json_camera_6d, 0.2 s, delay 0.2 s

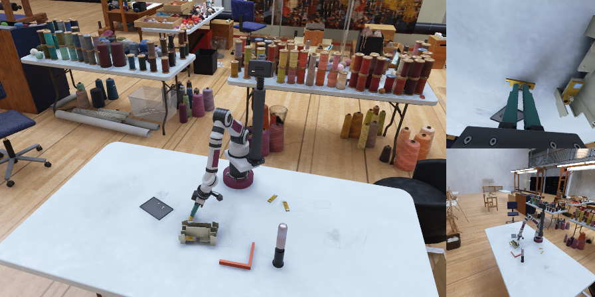R -146 312 1618, -37 72 59, -12 59 -80, 8. Camera 1174, 0 -84 -55
{"arm": {"position": [-0.146, 0.312, 1.618], "rotation": [0.922, 0.362, 0.134, -0.116, 0.592, -0.797], "gripper": 0.008}}

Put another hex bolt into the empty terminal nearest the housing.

{"arm": {"position": [-0.144, 0.314, 1.617], "rotation": [0.888, 0.424, 0.177, -0.121, 0.587, -0.800], "gripper": 0.000}}
